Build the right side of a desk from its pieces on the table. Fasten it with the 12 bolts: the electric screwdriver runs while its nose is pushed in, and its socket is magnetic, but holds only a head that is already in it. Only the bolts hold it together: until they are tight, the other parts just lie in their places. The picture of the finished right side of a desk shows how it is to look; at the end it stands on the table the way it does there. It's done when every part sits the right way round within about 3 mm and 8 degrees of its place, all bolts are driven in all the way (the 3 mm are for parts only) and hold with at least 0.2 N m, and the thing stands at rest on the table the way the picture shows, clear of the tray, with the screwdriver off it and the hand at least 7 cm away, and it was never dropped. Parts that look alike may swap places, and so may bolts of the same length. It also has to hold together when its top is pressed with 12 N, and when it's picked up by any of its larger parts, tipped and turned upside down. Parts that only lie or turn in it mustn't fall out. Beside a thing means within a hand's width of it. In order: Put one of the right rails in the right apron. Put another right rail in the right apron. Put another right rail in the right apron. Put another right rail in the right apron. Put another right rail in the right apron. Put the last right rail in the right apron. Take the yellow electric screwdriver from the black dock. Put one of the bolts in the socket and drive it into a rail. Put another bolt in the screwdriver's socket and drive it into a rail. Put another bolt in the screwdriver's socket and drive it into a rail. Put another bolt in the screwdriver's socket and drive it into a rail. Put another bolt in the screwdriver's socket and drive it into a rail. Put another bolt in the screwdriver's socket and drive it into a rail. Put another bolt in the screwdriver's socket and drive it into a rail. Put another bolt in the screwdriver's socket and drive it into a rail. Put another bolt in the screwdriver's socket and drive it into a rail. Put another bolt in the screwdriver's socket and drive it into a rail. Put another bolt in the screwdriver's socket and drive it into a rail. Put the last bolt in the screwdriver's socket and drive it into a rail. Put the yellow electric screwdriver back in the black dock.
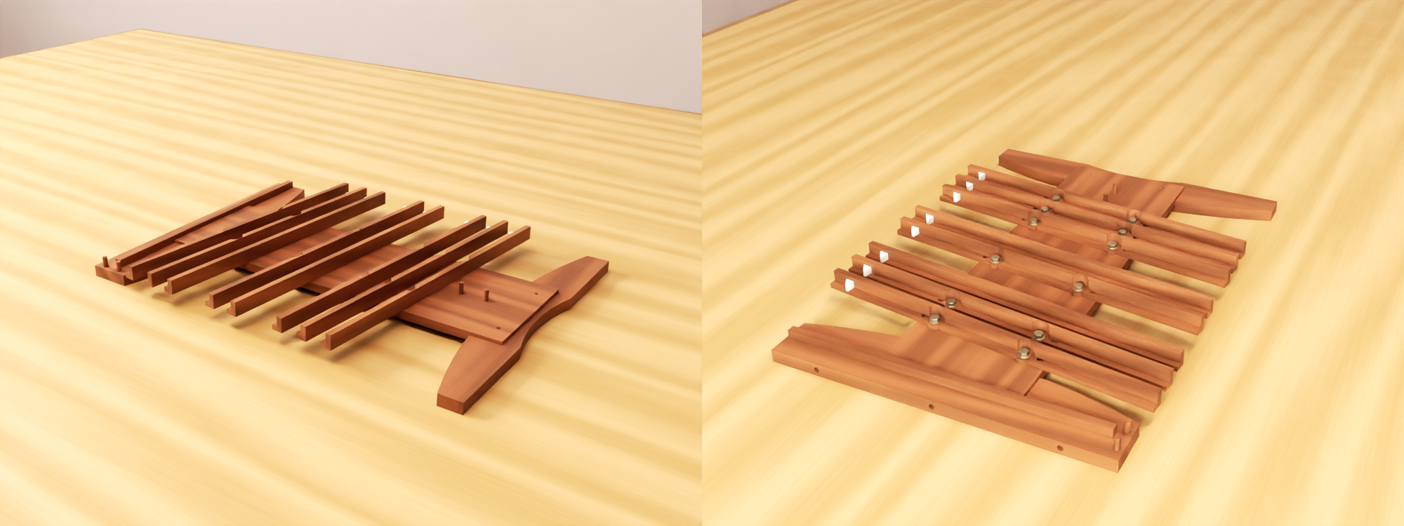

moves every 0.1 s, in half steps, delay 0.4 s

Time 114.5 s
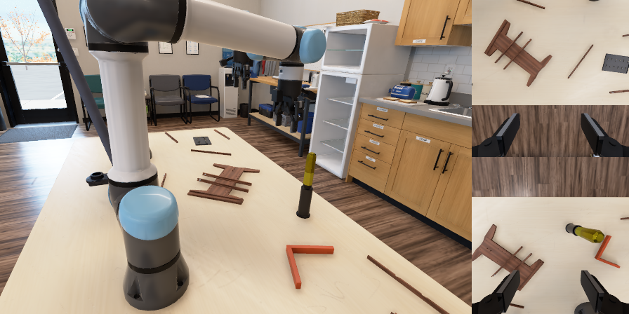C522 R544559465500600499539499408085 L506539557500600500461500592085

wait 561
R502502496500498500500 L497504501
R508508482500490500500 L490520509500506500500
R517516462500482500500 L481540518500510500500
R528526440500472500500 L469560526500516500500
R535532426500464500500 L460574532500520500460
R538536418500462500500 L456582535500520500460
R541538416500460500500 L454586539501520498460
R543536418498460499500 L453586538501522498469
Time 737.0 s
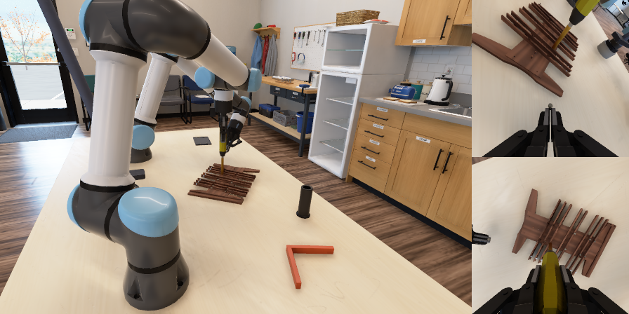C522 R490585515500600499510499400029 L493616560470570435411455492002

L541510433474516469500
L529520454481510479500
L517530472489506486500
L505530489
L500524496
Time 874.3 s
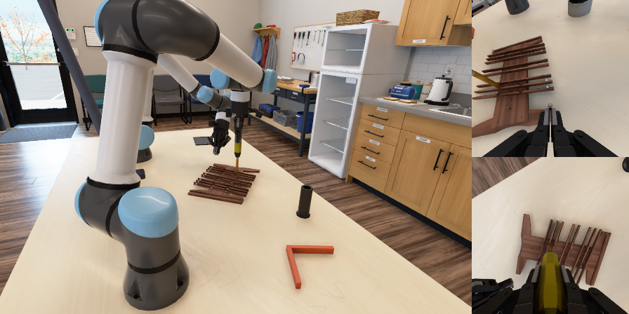C522 R506585513500600500492499400029 L481613545485574434411519541002

L525514432486492518500
L519526456491496511500
L511530479
L505526493497498501500
L503518499
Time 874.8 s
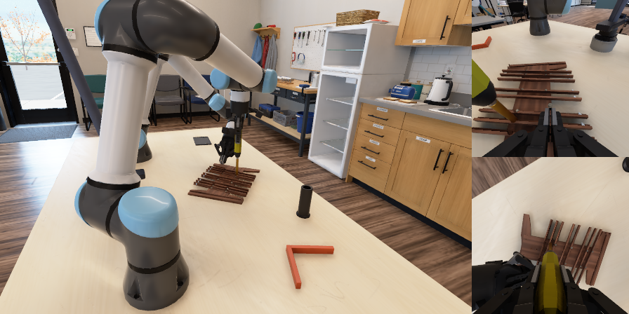C522 R506585513500600500492499400029 L490614520476558422405503531002

L502512501
L499508502
L499506502
L500504500
hold
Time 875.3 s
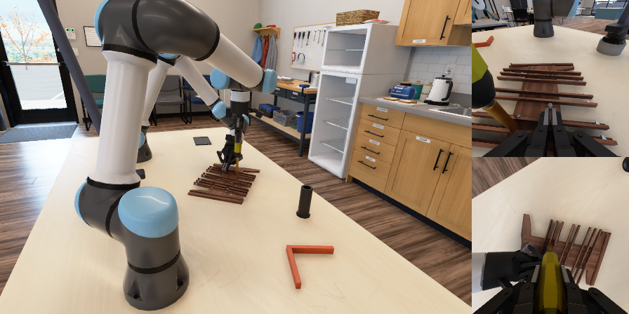C522 R506585513500600500492500400029 L492620516475554420404500530002

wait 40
R500504500
R499492497
R499480497
R497472497
R498452504
R499436513
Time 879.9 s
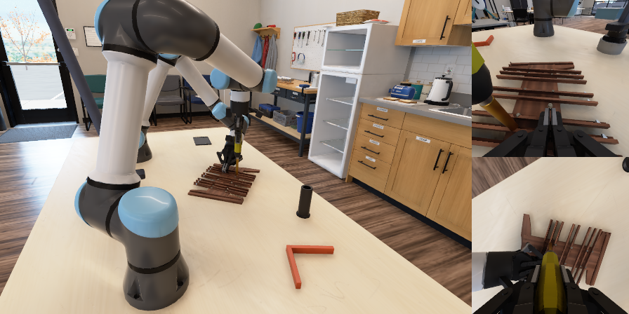C522 R506585513500600500492500400029 L492621516475554419404500530002

R498428530 L501492503
R494424548 L501476507
R491430560 L502472529497500501500
R490436568 L507484560495500502500
R486454577 L510494581492500503500
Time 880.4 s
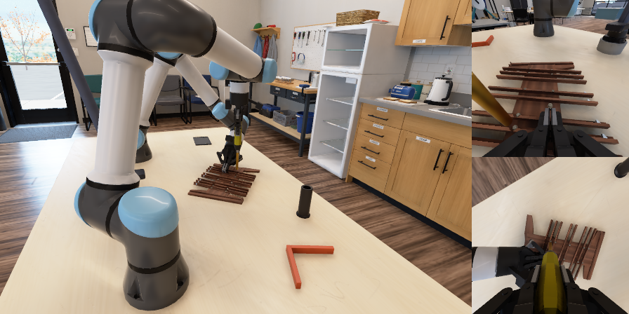C522 R505575514501600500492500400029 L492621516475554419404500530002

R480472585 L512498593492502503500
R479496583 L512498597492502503500
R478518569 L509498589492502503500
R481530553 L506498575494502504500
R485530539 L505500563494500504500
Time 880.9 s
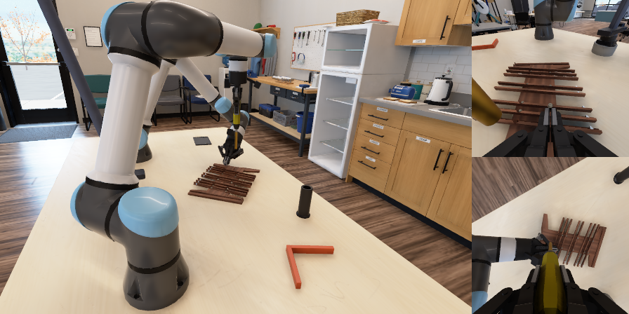C522 R503557530501600500492500400029 L493616527476551418404501529002

R491522526 L505502548
R492514518 L506502531497502501500
R495506511 L504500517
hold
R500500500
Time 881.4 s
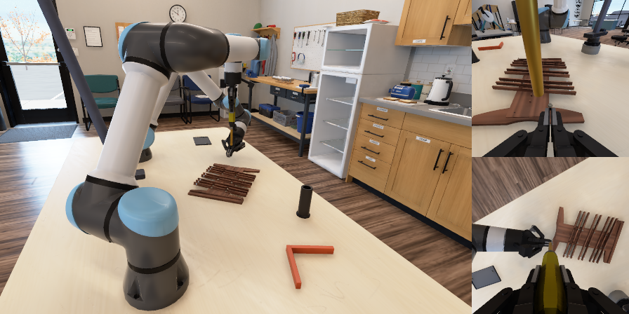C522 R498561548501600499492499400029 L495616550474546415404500529002

hold
L500500500
hold
hold
hold
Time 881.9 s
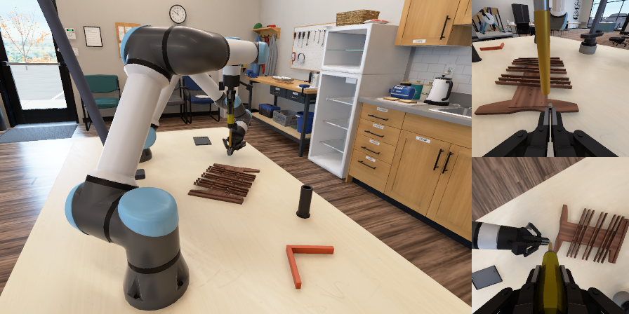C522 R497564550500600500492500400029 L496616554473544414405500530002

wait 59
R500500500500496500500
R497504501500484500500
R495510502500472500500
R492514503500466500500
R494516504500464500500
R497514503500466500500
R500510500500472500500
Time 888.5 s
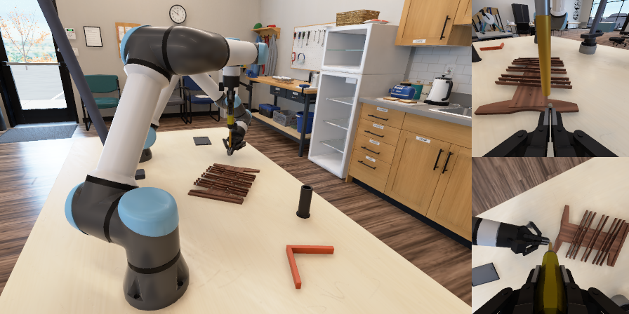C522 R496565551500600500501500400029 L496616554473544414405500530002

R500504500500482500500
R500502500500490500500
hold
hold
hold
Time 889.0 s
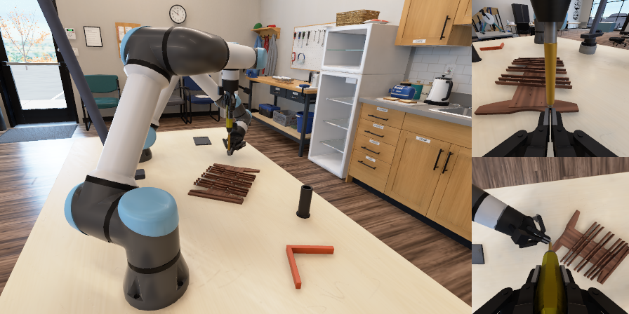C522 R495569551500600500530500405029 L496616554473544414405500530002

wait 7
R500500500
R500502500
R500504500
hold
R502502501
hold
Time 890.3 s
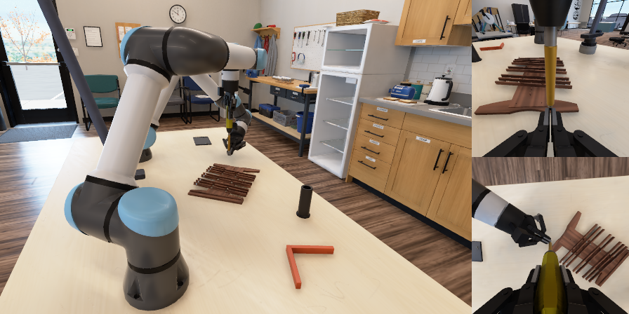C522 R495569551500600500532500405029 L496616554473544414405500530002

R500502500
R500502500
hold
R500500500
R500502500
